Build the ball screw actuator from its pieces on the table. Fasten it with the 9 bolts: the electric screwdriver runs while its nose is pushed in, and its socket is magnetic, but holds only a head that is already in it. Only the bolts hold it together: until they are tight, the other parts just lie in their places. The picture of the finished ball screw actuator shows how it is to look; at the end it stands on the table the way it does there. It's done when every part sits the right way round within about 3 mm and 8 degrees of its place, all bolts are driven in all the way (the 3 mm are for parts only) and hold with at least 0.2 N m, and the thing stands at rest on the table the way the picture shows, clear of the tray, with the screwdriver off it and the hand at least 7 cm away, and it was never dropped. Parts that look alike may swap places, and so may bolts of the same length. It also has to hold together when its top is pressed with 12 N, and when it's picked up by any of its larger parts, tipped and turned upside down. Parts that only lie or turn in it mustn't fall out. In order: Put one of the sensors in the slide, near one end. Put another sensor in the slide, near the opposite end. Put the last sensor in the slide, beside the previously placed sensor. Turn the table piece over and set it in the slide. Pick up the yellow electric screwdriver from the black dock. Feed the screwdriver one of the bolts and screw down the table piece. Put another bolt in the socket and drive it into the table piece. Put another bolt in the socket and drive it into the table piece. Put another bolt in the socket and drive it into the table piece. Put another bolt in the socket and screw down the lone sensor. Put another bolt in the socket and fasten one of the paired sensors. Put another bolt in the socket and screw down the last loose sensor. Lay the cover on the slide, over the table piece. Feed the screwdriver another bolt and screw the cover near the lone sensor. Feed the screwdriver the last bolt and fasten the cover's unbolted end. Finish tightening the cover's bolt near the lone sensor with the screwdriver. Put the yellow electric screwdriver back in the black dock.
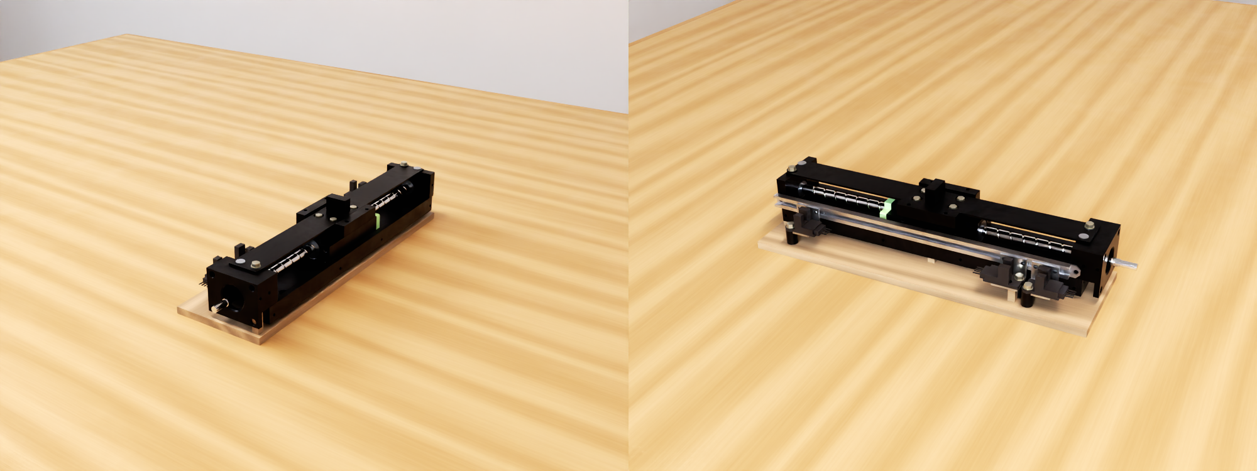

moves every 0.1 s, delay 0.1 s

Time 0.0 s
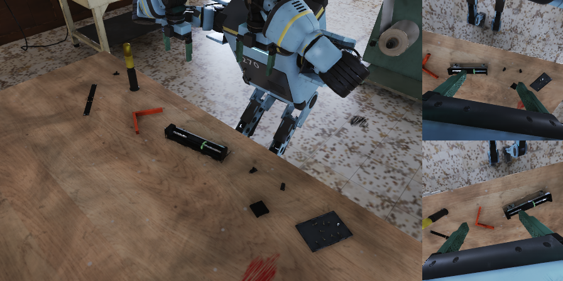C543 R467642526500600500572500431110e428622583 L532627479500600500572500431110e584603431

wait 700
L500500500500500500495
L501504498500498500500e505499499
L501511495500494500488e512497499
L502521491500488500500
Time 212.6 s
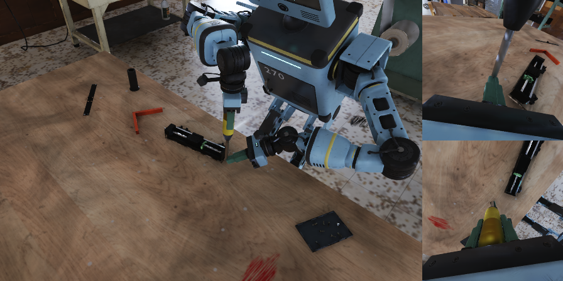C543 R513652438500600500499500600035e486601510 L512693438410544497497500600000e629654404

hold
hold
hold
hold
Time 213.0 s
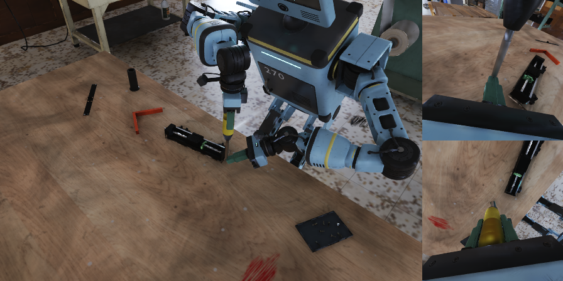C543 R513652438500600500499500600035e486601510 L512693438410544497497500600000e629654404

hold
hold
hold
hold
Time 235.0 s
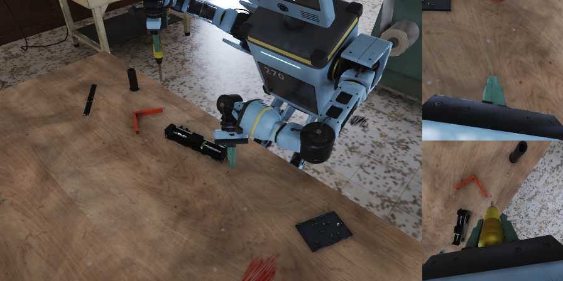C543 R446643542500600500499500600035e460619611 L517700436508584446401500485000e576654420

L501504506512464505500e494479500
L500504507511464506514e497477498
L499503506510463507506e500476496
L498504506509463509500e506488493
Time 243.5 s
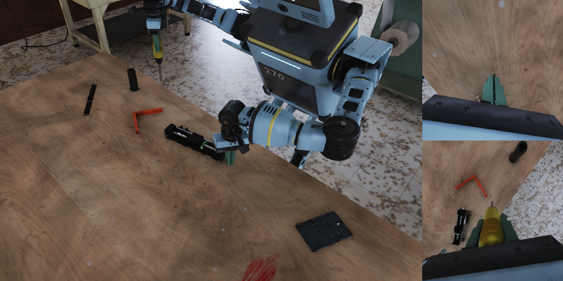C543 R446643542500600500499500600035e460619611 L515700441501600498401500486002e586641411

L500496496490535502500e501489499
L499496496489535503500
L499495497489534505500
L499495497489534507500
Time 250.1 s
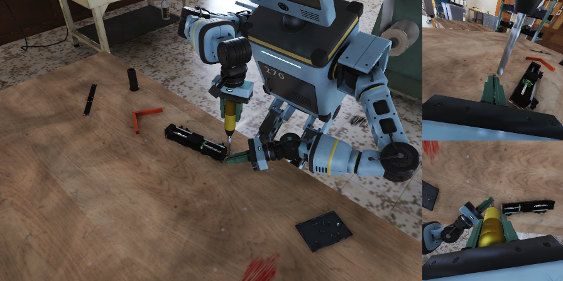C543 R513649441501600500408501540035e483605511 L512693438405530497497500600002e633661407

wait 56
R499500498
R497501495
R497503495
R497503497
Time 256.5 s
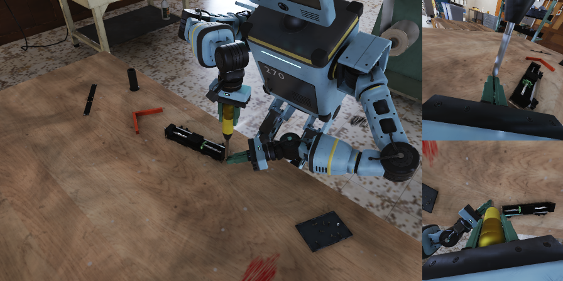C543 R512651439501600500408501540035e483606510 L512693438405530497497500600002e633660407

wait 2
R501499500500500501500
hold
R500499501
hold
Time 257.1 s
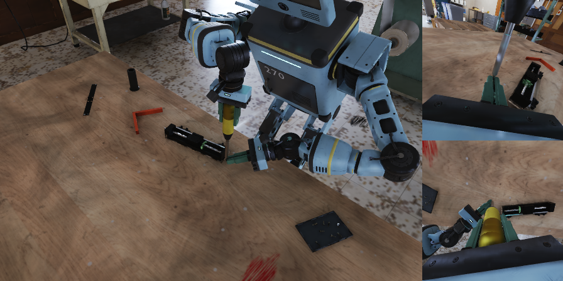C543 R512651439500600500408500540035e484606510 L512693438405530497497500600002e633660407

hold
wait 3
R501499500
hold
hold
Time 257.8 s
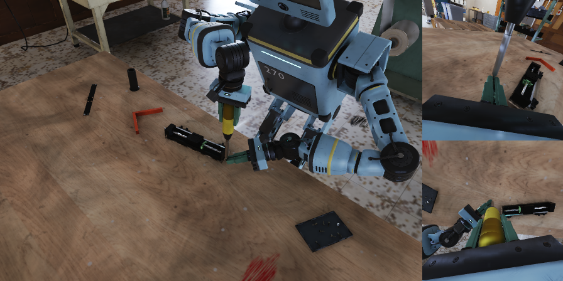C543 R512651439500600500408500540035e484606510 L512693438405530497497500600002e633660407

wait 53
R500500500500501500500
R500500500500506500500
R500499500500512500500
R500499501500515500500e502494502
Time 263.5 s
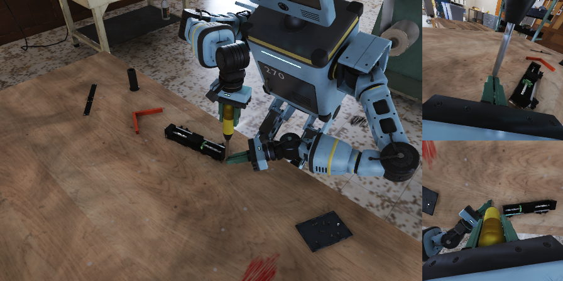C543 R512651439500600500411500546035e484606510 L512693438405530497497500600002e633660407

R501499501500516500500
R501499500500516500500
R501498500500515501500
R501500500501507500500
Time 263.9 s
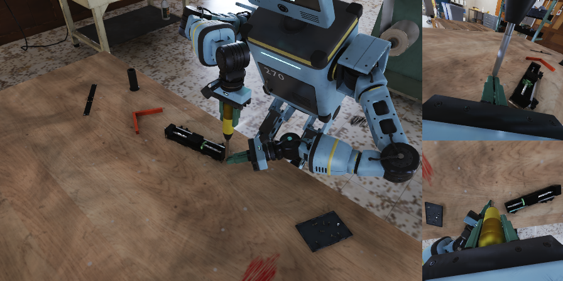C543 R512651439500600499425501566035e484604511 L512693438405530497497500600002e633661406

R500500501501498500500
hold
R500499501
hold
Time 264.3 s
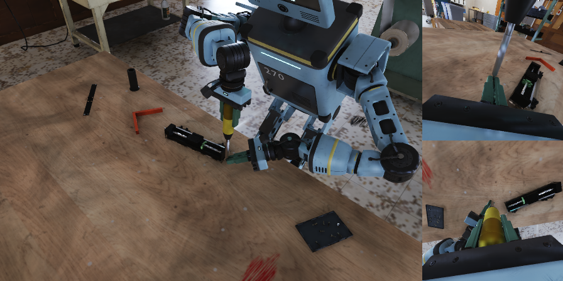C543 R512651439500600499426500567035e484604510 L512693438405530497497500600002e633661406

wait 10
R500500501
R500500501500502500500
R500500500500508500500
R500500500501513500500
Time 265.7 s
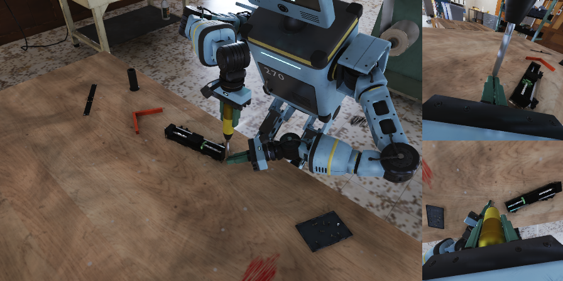C543 R512651439500600499426501568035e484604511 L512693438405530497497500600002e633661406

R500500500501515500500
R500500500500516500500
R500500501500516500500
R500499501501513500500
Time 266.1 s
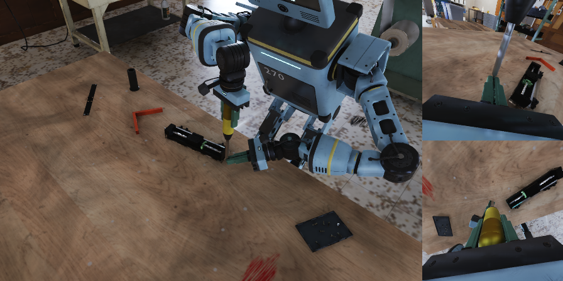C543 R512651439500600499443501582035e485604511 L512693438405530497497500600002e632661406

R500499500501504500500
R501500500501497501500
hold
hold
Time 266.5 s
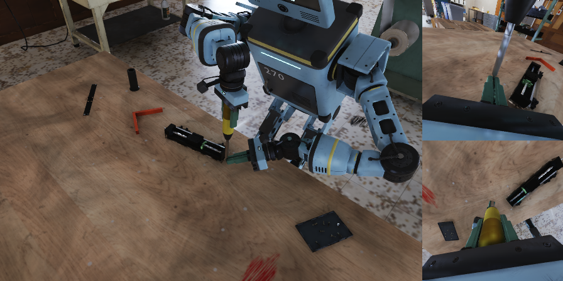C543 R513651438500600499450501587035e485603511 L512693438405530497497500600002e632661406

R499499501
hold
hold
hold
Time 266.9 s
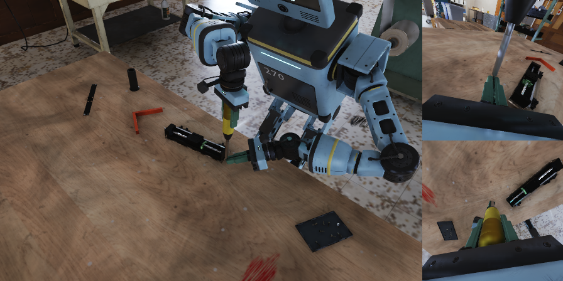C543 R512651439500600499450501586035e485603511 L512693438405530497497500600002e632661406

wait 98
R500499500
R500499500501503500500
R500500500500510500500
R500500501500515500500
R500499500501516500500
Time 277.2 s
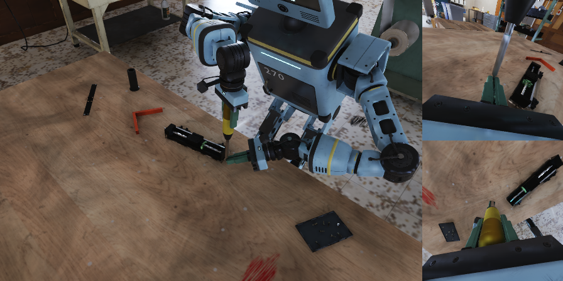C543 R513651438500600499456501590035e485603511 L512693438405530497497500600002e632661406

R500499500501516500500
R500499500500516501500
R500499500500510501500
R500499501501501500500
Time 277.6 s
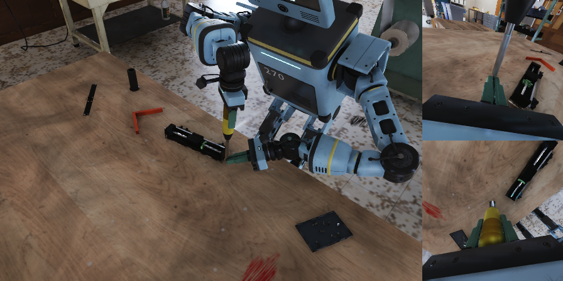C543 R513651438500600499479501598035e486602511 L512693438405530497497500600002e632661406

R500500501501497500500
hold
hold
hold
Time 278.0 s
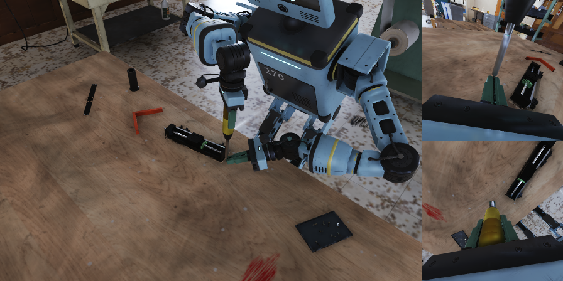C543 R513651438500600499479501598035e486602511 L512693438405530497497500600002e632661406

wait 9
R500499501
hold
R500499500501504500500
R501499500501511500500
R501499500500515501500
R501499500500516501500
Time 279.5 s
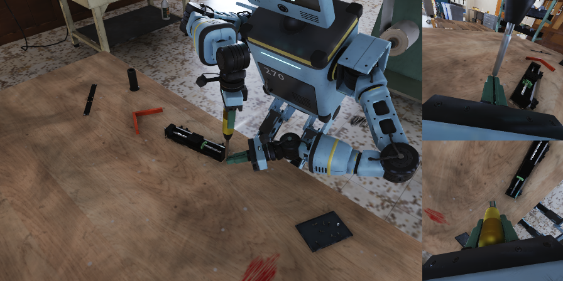C543 R513651438500600499490501599035e486602511 L512693438405530497497500600002e632661406

R500499500501516500500
R500499500501515500500
R500499501500509500500
R501499501500500500500
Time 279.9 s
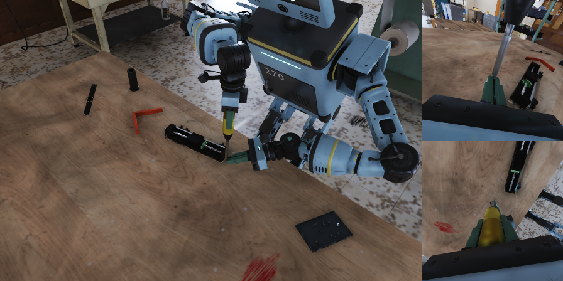C543 R513651438500600499513501599035e487601511 L512693438405530498497500600001e633661406

R501498501501496500500
hold
hold
hold
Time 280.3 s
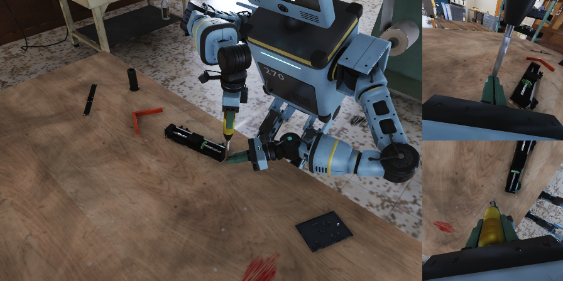C543 R513651438499600499510501600035e486601511 L512693438405530497497500600001e633661406

hold
hold
hold
hold
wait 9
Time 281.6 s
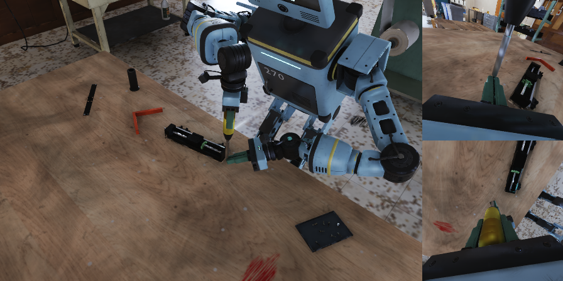C543 R513651438499600499510501600035e487601511 L512693438405530497497500600001e633661406

hold
hold
hold
hold
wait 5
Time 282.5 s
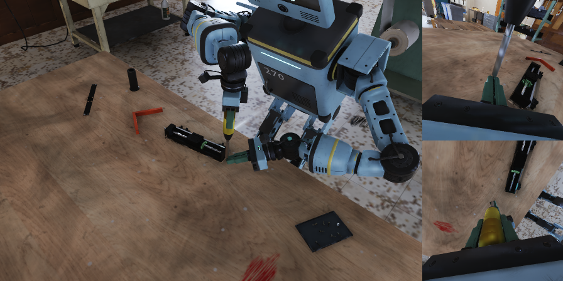C543 R513651438499600499510501600035e486601511 L512693438405530497497500600001e633661406

hold
hold
hold
hold
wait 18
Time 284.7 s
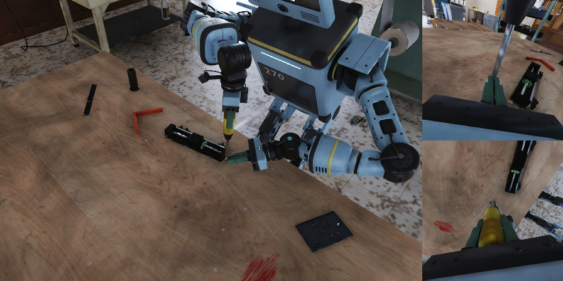C543 R513651438499600499510501600035e486601511 L512693438405530497497500600001e633661406

hold
hold
hold
hold
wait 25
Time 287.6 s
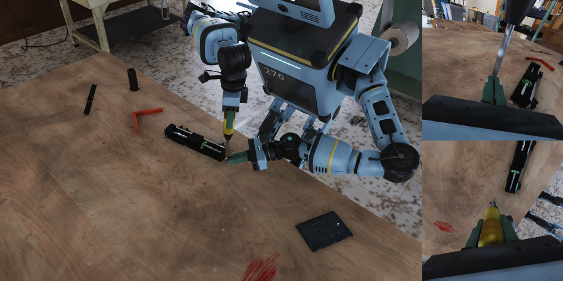C543 R513651438499600499510501600035e486601511 L512693438405530497497500600001e633661406

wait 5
L500500500500500500514
L500501500500500500510
hold
hold
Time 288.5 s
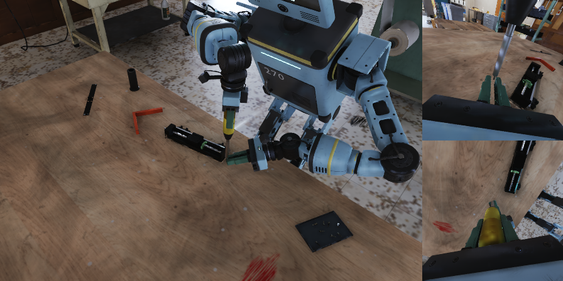C543 R513651438500600500510500600035e487601511 L512693438405530497497500600014e633661406

hold
L506501499500498499500
L514503497500495498500
R498497504500499500500 L520504491501486496500
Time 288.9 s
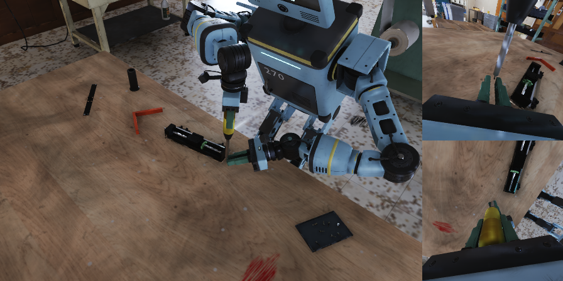C543 R513651438500600500510500600035e487601510 L513694437405530496496500600011e633661406

R494495509500496500500 L523504483501474492500
R487495518500492500500 L524504479503467490500
R479499529500488500500 L524505479504464489500e475511503
R473503539500485500500 L526506480506463489500
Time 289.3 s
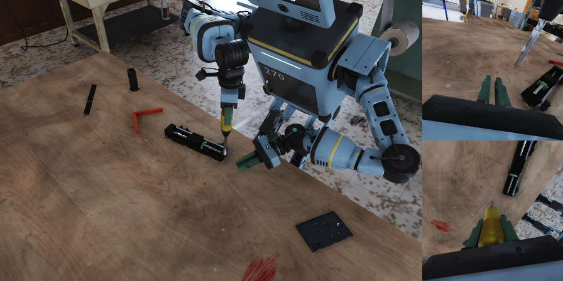C543 R510650442499600500503500600035e483600514 L523695431415540466463499593011e633663407

R473506544500483499500 L526505482507463491500
R473506545501483499500 L528505482508462492500
R473504544501483500500 L530504482509462493500
R477504535500485500500 L526503486508468494500
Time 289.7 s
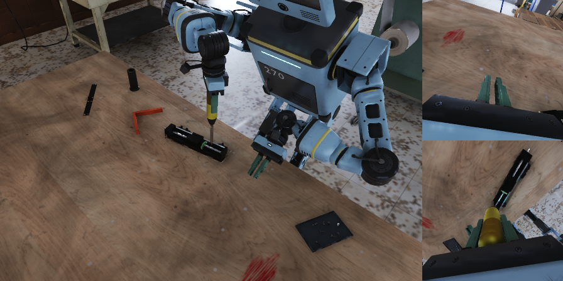C543 R498653461500600499479501598035e467601531 L534698422450556433420500559011e621669410

R486503522500491500500 L516502493506479497500e484499500
R493502512501495500500e495499512 L509502496504487499500e483471488
R496501509501496500500 L509501495503489499500e483458485
R495500510500496500500 L510500495503489499500e487465489
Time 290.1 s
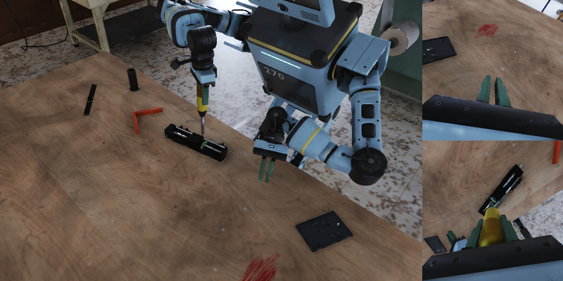C543 R491655472500600500463500593035e460603543 L542699419478564427404500529011e613667409

R494501511500496500500 L509501497504489499500e489475493
R494501510500496500500 L508501497504489499500e491479496
R496504508500497500500 L513502494505484499500e493478496
R497510504500498500500 L521503489509473499500e496477496
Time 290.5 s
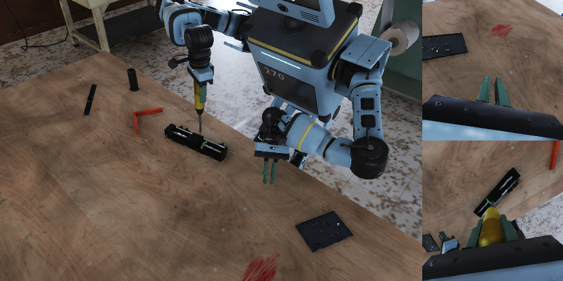C543 R489656476500600500458500591035e458604547 L546699417491568427401500512011e609654405

R498511502 L526504488511466501500e501480496
L525504489511464503500e505478496
R501500500 L525503491511464504500e509474495
L524501491511463505500e514470495
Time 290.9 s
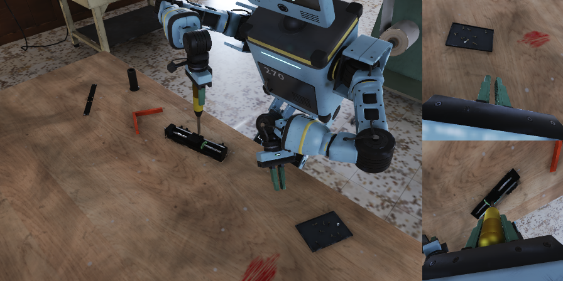C543 R488659477500600500456500590035e457606548 L557701412521578441406500466011e609644403

L524502491510463506500e518470496
L523501492509464508500e525480497
L522502493507464509500
R500498500 L521501492506464510500
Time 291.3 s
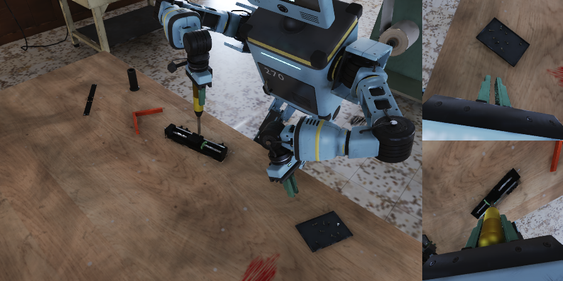C543 R488660477500600500456500590035e457606548 L567702408538588470438500421011e617633402

L521503491504464511500e539502501
L520503491503464511500
L519504490501464511503
L518504488499464511500
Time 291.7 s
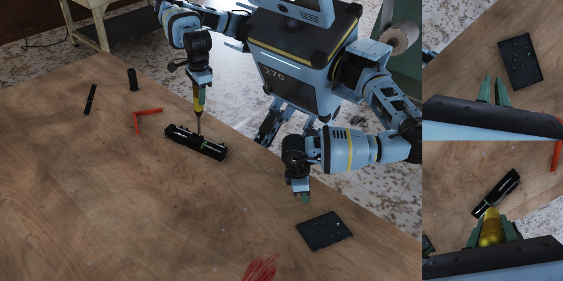C543 R488659477500600500456500590035e457606548 L576702404532595497490500401011e634634402

L518503487498464511496
L518502486496464511500e539499512
L516503487495468509500
L512502490496476507500
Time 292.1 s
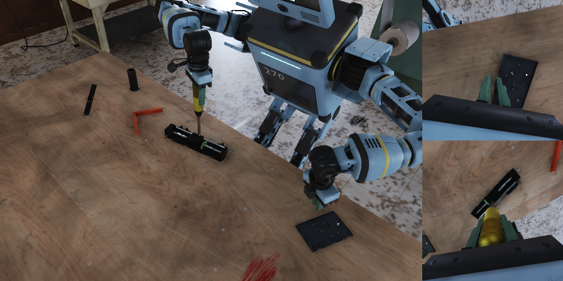C543 R488659477500600500456500590035e457606548 L584704399514599507544500410010e652636406

L510502493497481505500
L509501492496482505500
L510502492496482504500
L510502492496483503500
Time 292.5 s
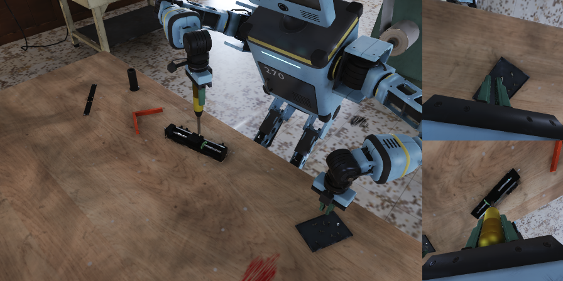C543 R488660477500600500456500590035e457606548 L589705395503600503572500430010e661636410

L509501492495483503500
L509501492495482503500
L509502492495483503500
L509503493495484502500
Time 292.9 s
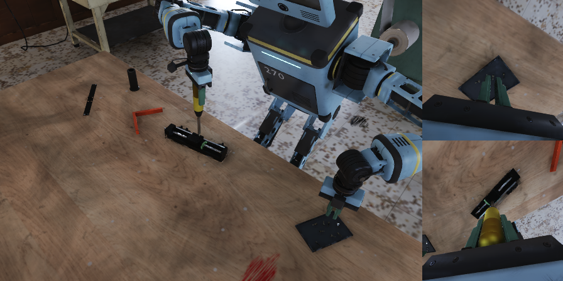C543 R488659477500600500456500590035e457606548 L593706391498600496588500452010e667636414

L509503492495485502500
L509504492496485502500
L508507494497488501500
L504511496498494500500
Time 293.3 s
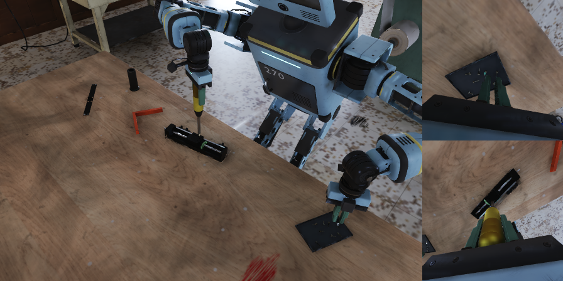C543 R488659477500600500456500590035e457606548 L597707388497599489597500475010e671636416

L501511498499498500500
hold
hold
hold
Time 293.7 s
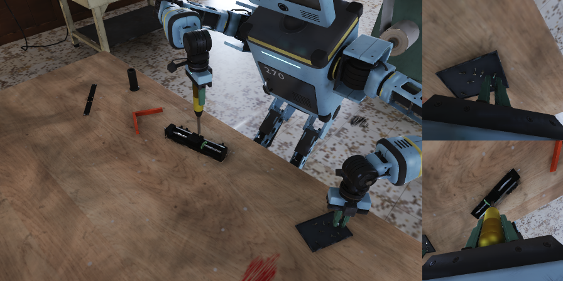C543 R488659477500600500456500590035e457606548 L598711387498599487598500481010e671637416

hold
hold
hold
hold
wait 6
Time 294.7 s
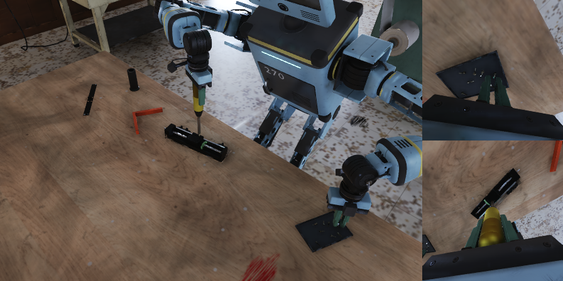C543 R488659477500600500456500590035e457606548 L598711387498599487598500480010e671637416

hold
hold
hold
hold
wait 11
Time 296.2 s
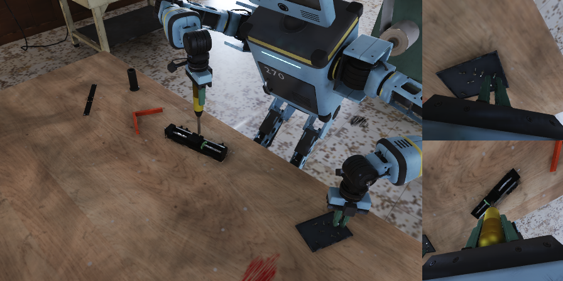C543 R488659477500600500456500590035e457606548 L598711387498599487598500480010e671637416

hold
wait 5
R501501500
R501504499
R500505499
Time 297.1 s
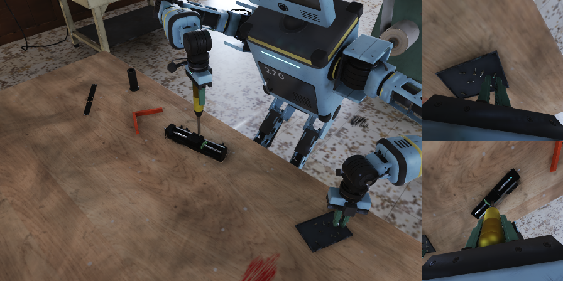C543 R488660477500600500456500590035e457606548 L598711387498599487598500480010e671637416

R500504500
R500502500
R500500499
hold
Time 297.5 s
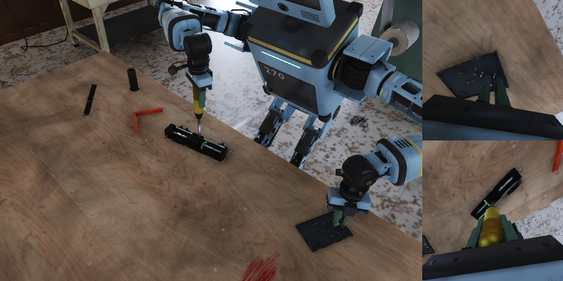C543 R488662477500600500456500590035e457607548 L598711387498599487598500480010e671637416

R502500500
hold
R501499502
R499498502
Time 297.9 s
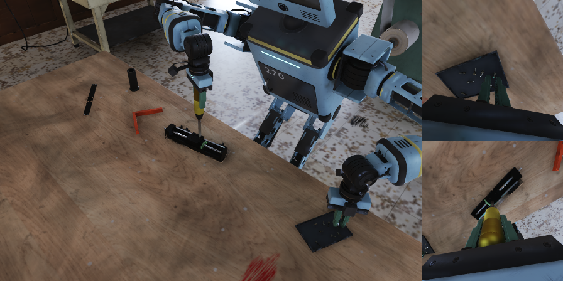C543 R488662477500600500456500590035e457607548 L598711387498599487598500480010e671637416

R498498501
R499499499
R500499497
R501499498
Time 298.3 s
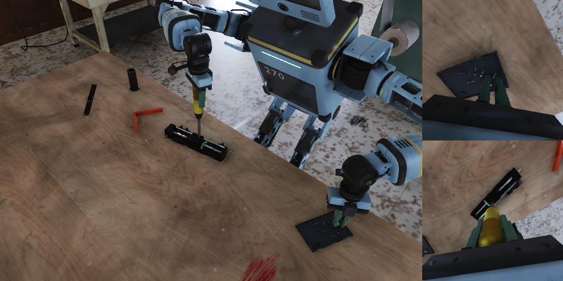C543 R488662477500600500456500590035e457607548 L598711387498599487598500480010e671637416

R502499500
R502499502
R500499502
R498499501
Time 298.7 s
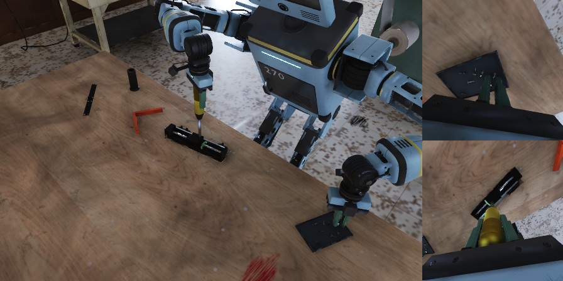C543 R488662477500600500456500590035e457607548 L598711387498599487598500480010e671637416

R497499499
hold
R501499499
R502499499
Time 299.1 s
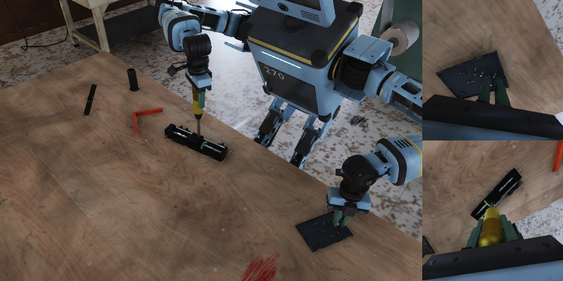C543 R487662477500600500456500590035e457607548 L598711387498599487598500480010e671637416

R502499500
R501499501
R500499502
R499500501
